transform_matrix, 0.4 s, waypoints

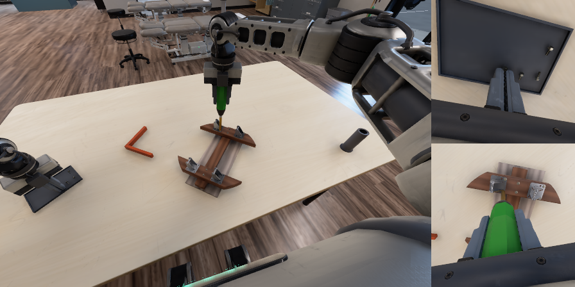R 559 -161 200, 0 1 -100, -29 -96 -1, 33. L 470 443 15, 0 0 -100, 63 -78 0, 2. Base. Head -15 50. Camera 114 -20 518, 62 -17 -77, -26 -97 0
right matrix: 0.957 -0.290 0.004 0.559 -0.290 -0.957 0.006 -0.161 0.002 -0.006 -1.000 0.200; gripper: 0.033
left matrix: 0.779 0.627 0.004 0.470 0.627 -0.779 0.002 0.443 0.004 0.001 -1.000 0.015; gripper: 0.002
base: 0.000 0.000 0.000
head: -0.262 0.874

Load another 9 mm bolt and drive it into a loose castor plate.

right matrix: 0.957 -0.290 0.003 0.559 -0.290 -0.957 0.004 -0.161 0.002 -0.005 -1.000 0.201; gripper: 0.023
left matrix: 0.779 0.626 0.005 0.470 0.626 -0.779 0.004 0.443 0.006 0.000 -1.000 0.013; gripper: 0.000
